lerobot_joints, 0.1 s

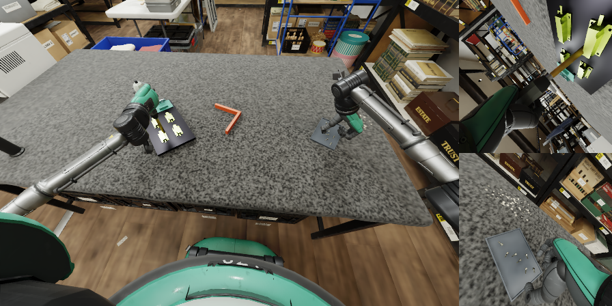R joints 57 39 -49 77 32 -105 112, 567 -335 42, 0 18 -98, 0 -98 -18, 40, tips 15 9 116, 15 84 117, 7 44 74, -10 40 66, -21 39 59. L joints 13 55 -23 118 -26 -56 -13, 564 380 174, 56 82 -8, -81 57 13, 0, tips 34 -64 103, 20 -39 66, 5 -38 66, -9 -34 62, -22 -32 60. Torso joints 231. Base. Camera 135 8 509, 55 7 -83, 10 -99 -2
{"right_j1.pos": 57.0, "right_j2.pos": 38.7, "right_j3.pos": -48.6, "right_j4.pos": 77.3, "right_j5.pos": 32.0, "right_j6.pos": -105.0, "right_j7.pos": 111.5, "right_grip.pos": 41, "right_thumb_x.pos": 15.3, "right_thumb_y.pos": 9.4, "right_thumb_z.pos": 115.6, "right_index_x.pos": 14.5, "right_index_y.pos": 84.1, "right_index_z.pos": 116.8, "right_middle_x.pos": 6.7, "right_middle_y.pos": 43.9, "right_middle_z.pos": 74.2, "right_ring_x.pos": -9.8, "right_ring_y.pos": 40.0, "right_ring_z.pos": 66.2, "right_little_x.pos": -21.0, "right_little_y.pos": 39.0, "right_little_z.pos": 59.5, "left_j1.pos": 13.5, "left_j2.pos": 55.1, "left_j3.pos": -23.3, "left_j4.pos": 118.4, "left_j5.pos": -25.7, "left_j6.pos": -56.1, "left_j7.pos": -13.2, "left_grip.pos": 0, "left_thumb_x.pos": 34.5, "left_thumb_y.pos": -64.3, "left_thumb_z.pos": 102.7, "left_index_x.pos": 19.9, "left_index_y.pos": -39.4, "left_index_z.pos": 66.1, "left_middle_x.pos": 5.5, "left_middle_y.pos": -38.0, "left_middle_z.pos": 66.1, "left_ring_x.pos": -9.1, "left_ring_y.pos": -33.9, "left_ring_z.pos": 62.3, "left_little_x.pos": -21.7, "left_little_y.pos": -31.9, "left_little_z.pos": 59.6, "t1.pos": 230.8, "forward.pos": 0.0, "left.pos": 0.0, "turn_left.pos": 0.0}

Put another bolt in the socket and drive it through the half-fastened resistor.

{"right_j1.pos": 57.1, "right_j2.pos": 38.5, "right_j3.pos": -48.7, "right_j4.pos": 77.0, "right_j5.pos": 31.9, "right_j6.pos": -105.0, "right_j7.pos": 111.5, "right_grip.pos": 41, "right_thumb_x.pos": 15.2, "right_thumb_y.pos": 9.4, "right_thumb_z.pos": 115.5, "right_index_x.pos": 14.5, "right_index_y.pos": 84.0, "right_index_z.pos": 116.9, "right_middle_x.pos": 6.6, "right_middle_y.pos": 43.9, "right_middle_z.pos": 74.3, "right_ring_x.pos": -9.9, "right_ring_y.pos": 40.0, "right_ring_z.pos": 66.3, "right_little_x.pos": -20.8, "right_little_y.pos": 38.9, "right_little_z.pos": 59.4, "left_j1.pos": 13.2, "left_j2.pos": 54.9, "left_j3.pos": -23.8, "left_j4.pos": 117.7, "left_j5.pos": -27.1, "left_j6.pos": -55.7, "left_j7.pos": -12.9, "left_grip.pos": 0, "left_thumb_x.pos": 34.0, "left_thumb_y.pos": -65.3, "left_thumb_z.pos": 102.0, "left_index_x.pos": 20.6, "left_index_y.pos": -47.3, "left_index_z.pos": 58.0, "left_middle_x.pos": 5.1, "left_middle_y.pos": -45.1, "left_middle_z.pos": 58.2, "left_ring_x.pos": -9.5, "left_ring_y.pos": -41.7, "left_ring_z.pos": 54.2, "left_little_x.pos": -21.6, "left_little_y.pos": -39.2, "left_little_z.pos": 48.9, "t1.pos": 230.5, "forward.pos": 0.0, "left.pos": 0.1, "turn_left.pos": 0.0}
